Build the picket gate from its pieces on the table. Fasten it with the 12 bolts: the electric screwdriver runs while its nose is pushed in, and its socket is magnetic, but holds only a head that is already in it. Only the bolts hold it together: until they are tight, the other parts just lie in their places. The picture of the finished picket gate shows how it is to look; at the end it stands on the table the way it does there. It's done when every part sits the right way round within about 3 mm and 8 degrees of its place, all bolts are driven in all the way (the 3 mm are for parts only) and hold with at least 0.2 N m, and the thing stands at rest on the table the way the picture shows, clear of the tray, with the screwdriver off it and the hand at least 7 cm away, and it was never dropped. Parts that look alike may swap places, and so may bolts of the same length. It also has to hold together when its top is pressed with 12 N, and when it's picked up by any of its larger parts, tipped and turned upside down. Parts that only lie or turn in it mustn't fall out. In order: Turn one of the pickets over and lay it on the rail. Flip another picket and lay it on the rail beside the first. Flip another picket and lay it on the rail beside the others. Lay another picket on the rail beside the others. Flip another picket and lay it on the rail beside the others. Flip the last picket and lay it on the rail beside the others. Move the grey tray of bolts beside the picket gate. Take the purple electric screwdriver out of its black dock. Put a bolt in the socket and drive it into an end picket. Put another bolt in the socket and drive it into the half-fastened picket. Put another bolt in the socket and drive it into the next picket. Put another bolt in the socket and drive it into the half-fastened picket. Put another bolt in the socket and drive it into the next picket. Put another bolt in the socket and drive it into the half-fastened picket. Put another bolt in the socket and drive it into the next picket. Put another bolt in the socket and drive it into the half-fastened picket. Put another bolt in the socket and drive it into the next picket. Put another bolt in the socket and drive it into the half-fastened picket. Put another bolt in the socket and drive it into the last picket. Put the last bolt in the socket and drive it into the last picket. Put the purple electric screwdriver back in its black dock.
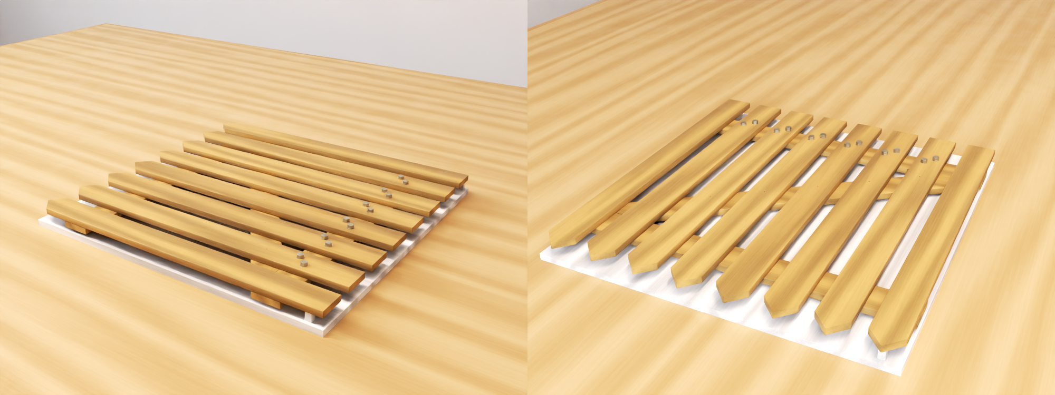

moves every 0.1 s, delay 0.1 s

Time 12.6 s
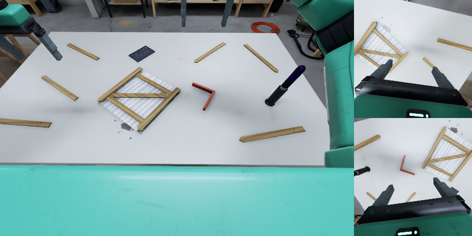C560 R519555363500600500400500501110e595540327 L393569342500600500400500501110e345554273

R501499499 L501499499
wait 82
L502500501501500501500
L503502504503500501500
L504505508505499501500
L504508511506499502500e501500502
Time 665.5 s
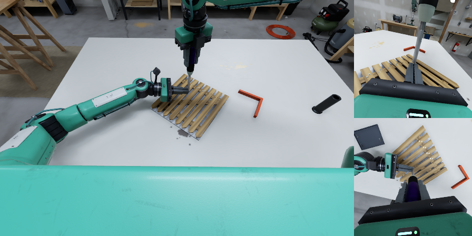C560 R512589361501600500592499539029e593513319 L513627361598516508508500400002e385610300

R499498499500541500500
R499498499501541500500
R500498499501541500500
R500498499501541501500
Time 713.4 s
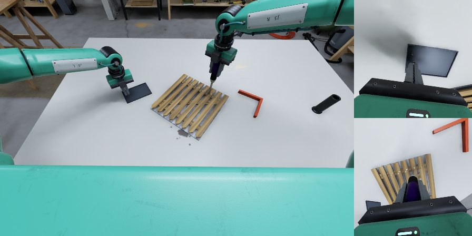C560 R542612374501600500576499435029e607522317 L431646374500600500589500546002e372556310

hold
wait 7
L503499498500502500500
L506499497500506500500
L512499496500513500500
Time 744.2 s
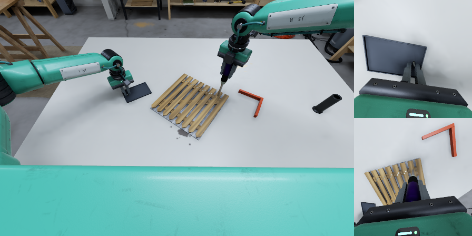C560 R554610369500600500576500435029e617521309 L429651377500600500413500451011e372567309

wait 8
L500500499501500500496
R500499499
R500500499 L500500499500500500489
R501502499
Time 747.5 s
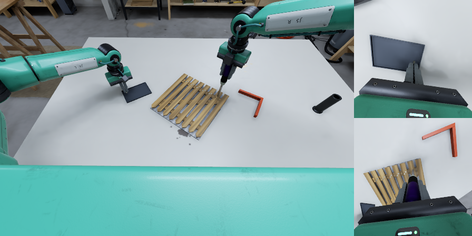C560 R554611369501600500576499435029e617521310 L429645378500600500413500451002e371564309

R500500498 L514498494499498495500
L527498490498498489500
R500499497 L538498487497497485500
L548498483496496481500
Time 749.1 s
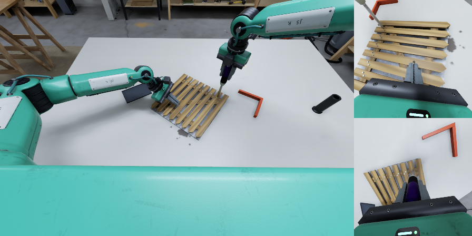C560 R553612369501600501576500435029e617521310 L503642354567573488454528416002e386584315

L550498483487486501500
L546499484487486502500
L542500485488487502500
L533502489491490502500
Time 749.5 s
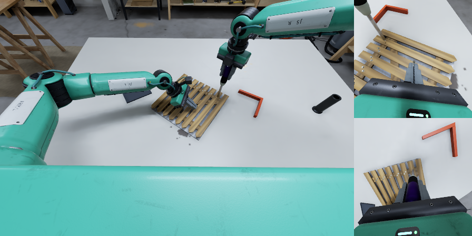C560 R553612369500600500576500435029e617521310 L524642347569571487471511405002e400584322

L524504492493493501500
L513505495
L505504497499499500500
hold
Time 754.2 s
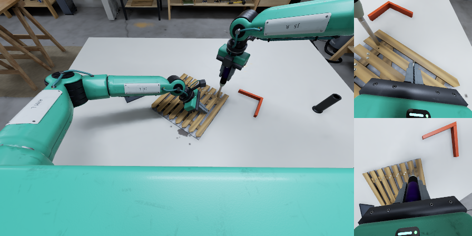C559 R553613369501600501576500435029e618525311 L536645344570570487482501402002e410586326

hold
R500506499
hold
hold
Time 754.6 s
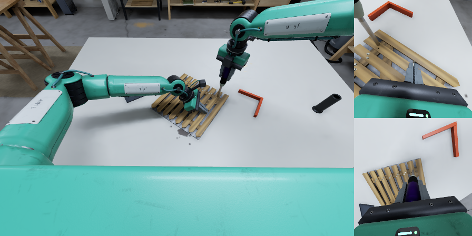C559 R553613369501600501576500435029e618525311 L536645344570570487482501402002e410586326

hold
hold
R500506499
hold
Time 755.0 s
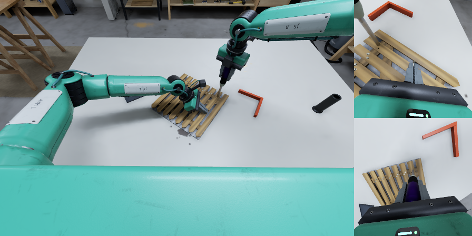C559 R553613369501600501576500435029e618525311 L536645344570570487482501402002e410586326

hold
hold
hold
hold
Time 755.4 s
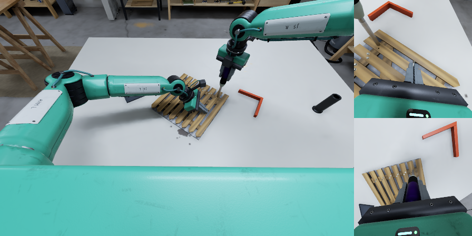C559 R553613369501600501576500436029e618526311 L536645344570570487482501402002e410586326

hold
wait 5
R500505499
R500504499500499500500
R500502499500497500500
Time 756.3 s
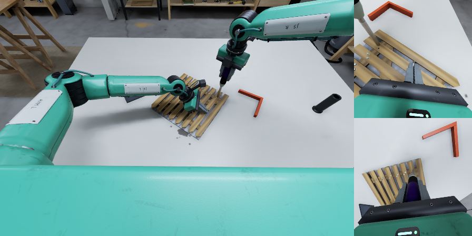C559 R553613369501600500576500435029e618526311 L536645344570570487482501402002e410586326

R500500499500496500500
R500497498500496500500
R499496498500497500500
R499494499499498500500
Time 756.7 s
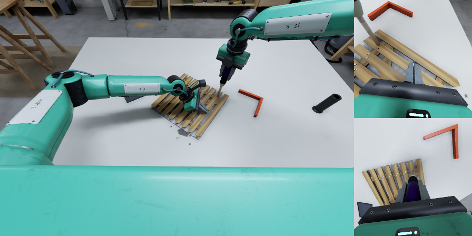C560 R553612369501600501579500439029e619525311 L536645344570570487482500402002e410586325

R500490499
R500486498
R500486498
R500490499
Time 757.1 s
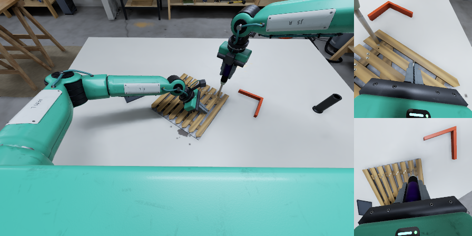C560 R553609368501600500580499440029e619524310 L536645343570570487482500402002e410586325

R500494499
hold
hold
hold
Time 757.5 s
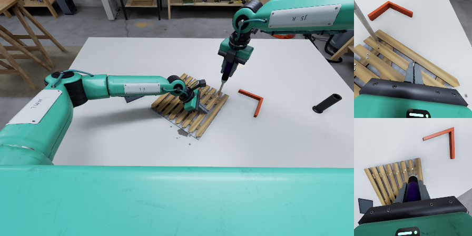C560 R553607368501600500580499440029e619523309 L536645343570570487482500402002e410586325

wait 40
R498498499500498500500 L500502499
R494495499500495500500 L499500500500499500500
R487490497500489500500 L497496502500498499500
R478484494501481500500 L492489506500497495500
R469478492501474500500 L486482510501495489500
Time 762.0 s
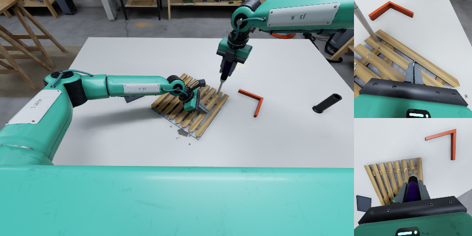C560 R551606368501600500585499447029e618523309 L535645344570570488483500401002e409586325

R464474492500468500500 L479478515501492483500
R461473493500466500500 L473476519500491479500
R461473493500465500500 L469475523499490475500
R462474492500465500500e475492511 L468477523498490474500
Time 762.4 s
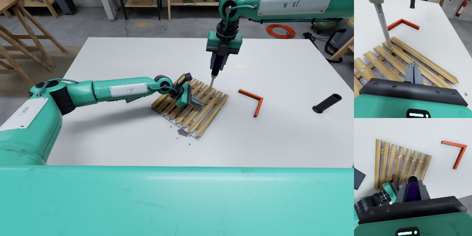C560 R537596365500600500599500488029e611520313 L527637350584554496493503400002e396592317

R462473491500464500500 L470480521498491477500
R463475492500466500500 L476483517499494481500
R468480493500469500500 L484488511500496486500
R473487495500474501500 L492492507500497491500
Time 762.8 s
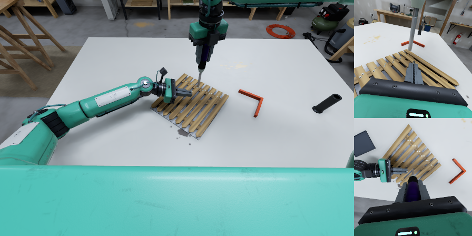C560 R522586362501600501592499538029e602516317 L515628359597524506506501400002e387609301

R481495496500482501500 L497496502
R489501497500489500500
R496505498
R499504499 L501499499
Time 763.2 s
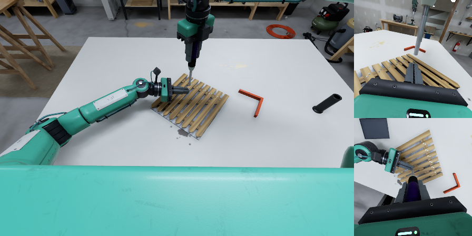C560 R513583361500600500578500563029e596517320 L513627361598517509509501400002e387614297

R500502499
hold
hold
hold
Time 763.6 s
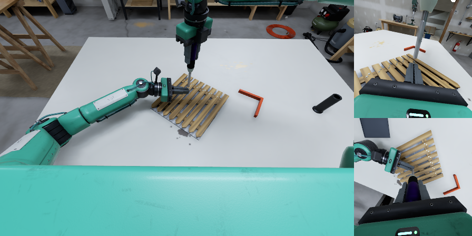C560 R512585361500600500577500564029e595518320 L513627361598517508508500400002e387614297

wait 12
R501499499
R501500499
R501503499
R501505499
R501505499 L500498499
R501504499
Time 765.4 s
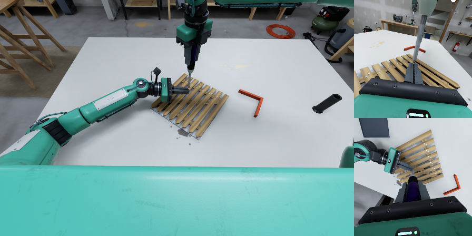C560 R513587361500600500577500564029e596519320 L513627361598517508508500400002e387614297

R500502499
R500501500
hold
hold
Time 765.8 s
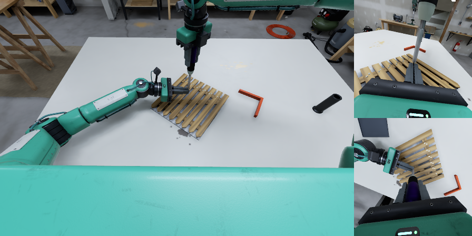C560 R513588361500600500577500564029e595520321 L513627361598517509509500400002e387613297

hold
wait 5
R501500499501501500500
R500500499501504500500
R500500499501512500500e498496500
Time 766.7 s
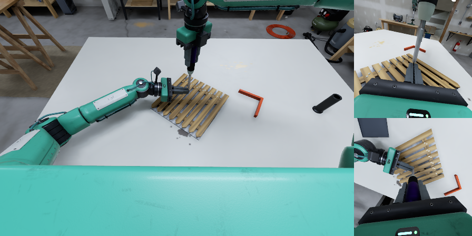C560 R513588361500600500578500563029e595520321 L513627361598517508509500400002e387613298

R500500499501525500500
R500499499501534500500
R500499499501539500500
R500499499501540500500e494490497
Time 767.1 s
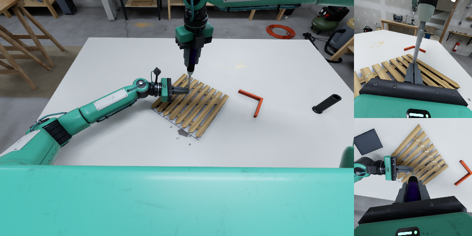C560 R512589361500600500596500529029e595518320 L513627361598517508509500400001e387614297

R500498499501541500500
R500498499501541500500
R500498499501541500500
R501499499500537500500
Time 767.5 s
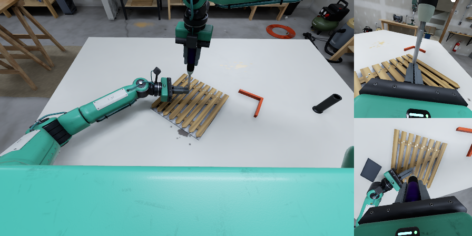C560 R512588361500600500595500470029e593513319 L513626361598517508509500400002e387613297

R501499499500531500500
R500500499501522500500e494493499
R500500499501510499500
R500500499
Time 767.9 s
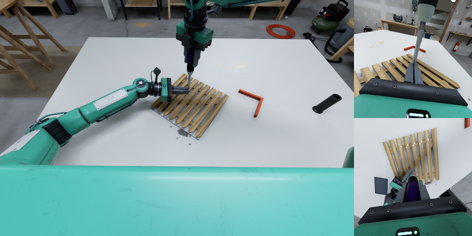C560 R512589361500600500577500436029e591510318 L513627361598517508509500400001e387614297

hold
hold
hold
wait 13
L500499499500500500514
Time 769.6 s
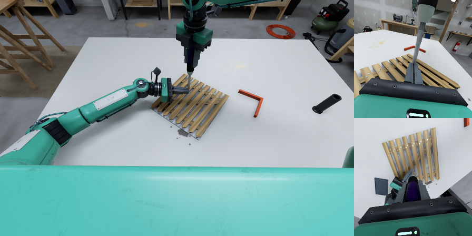C560 R512589361501600500577500436029e591509318 L513627361598517508509500400001e387614297

hold
hold
R500498499500501500500
hold
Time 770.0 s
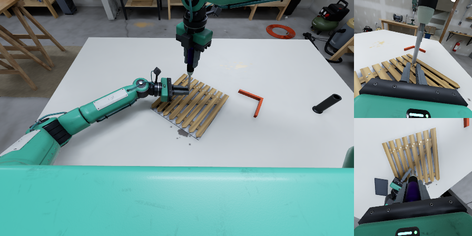C560 R512589361501600500577500436029e591509318 L513627361598517508509500400015e387613297

hold
hold
L498498498
L493497498
L488497496
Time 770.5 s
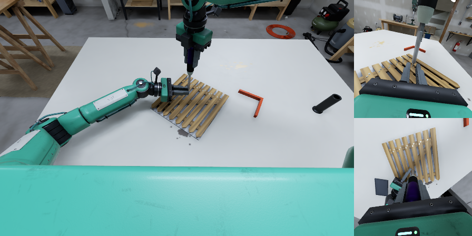C560 R512589361501600500576499435029e591509318 L513627361598517508509500400015e387613297

R501499498 L485497495501500500485
R507501499 L494500491503501501500
R515503501 L507503487504502502500
R527507503 L524509483505503507500
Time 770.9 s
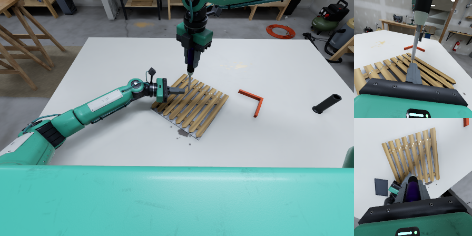C560 R513590361501600500576499435029e592509317 L508626359598517508508502400000e383613295

R537510504 L536514481505504512500
R546512506 L542516479504507519500e521461545
R549513508 L541517479501509524500
R548514508 L534516482499509527500
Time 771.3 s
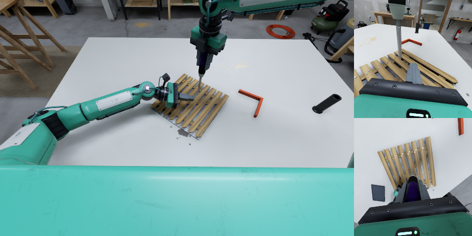C560 R527594363501600500576500435029e602513315 L521632352595532503500509400000e388605305

R545514507 L527517483497509528500
R537513505 L519514486497507524500
R528512504e514508494 L513513489498506518500
R515508502 L506510493498504510500
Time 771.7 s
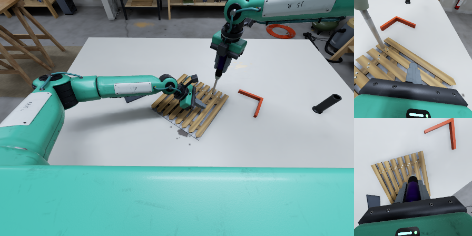C560 R546601367500600500576500435029e614518310 L533639345576564491486503401000e404585323

R506504501 L501506496
L499503498500500501500
hold
hold
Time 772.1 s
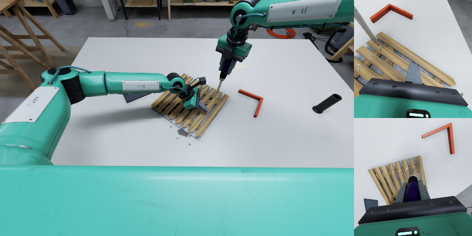C560 R550604368501600500576499435029e616519309 L535642343569571487482500402000e409583326

hold
hold
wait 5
R499499499
R499502499
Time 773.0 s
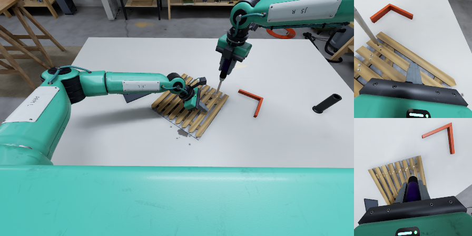C560 R550604368501600500576499435029e616519309 L535642343569571488482500402000e409582326

R499506499
R499509499
R499510499
R499508499
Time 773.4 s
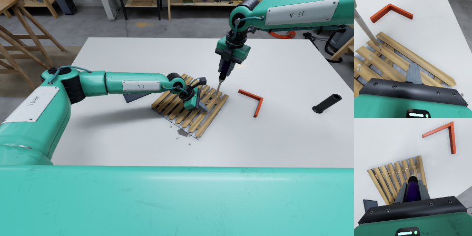C560 R550606368501600500576500435029e616520310 L535642343569571488482500402000e409583326

R499505499
R499502500
hold
R499499499
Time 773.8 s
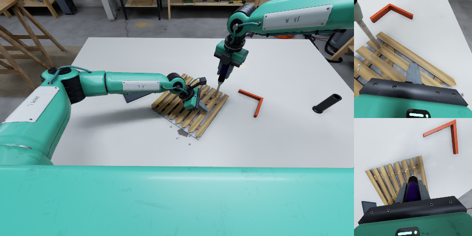C560 R550610368501600500576500435029e616522311 L535642343569571488482500402000e409583326

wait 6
R499499499
hold
R499501499
R499502498
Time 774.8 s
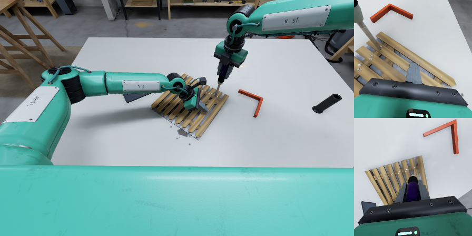C560 R550610368501600500576499435029e615522311 L535642343569571488482500402000e409582326

R499502498
hold
R499499499
hold
hold
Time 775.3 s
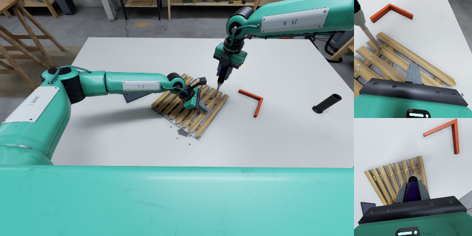C560 R550611368501600500576499435029e615523311 L535642343569571488482500402000e409583326

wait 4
R499500499
L500501499
R499502499 L500503499
R500504499 L500505499
R500505499500500501500 L500505499
